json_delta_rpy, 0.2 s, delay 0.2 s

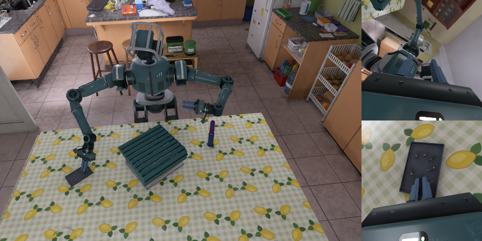R 541 -468 19, 53 -31 -79, -51 -86 0, 6. L 366 202 347, -29 -95 7, 36 -4 93, 46. Base. Camera 1468 93 1283, -72 6 -70, 9 100 -2

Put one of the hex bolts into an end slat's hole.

{"right": {"position": {"x": 0.9, "y": 0.6, "z": 8.5}, "grip": 0.00}, "left": {"position": {"x": 4.3, "y": -1.0, "z": 0.9}, "rotation": {"roll": 1.4, "pitch": -1.3, "yaw": -1.0}}}
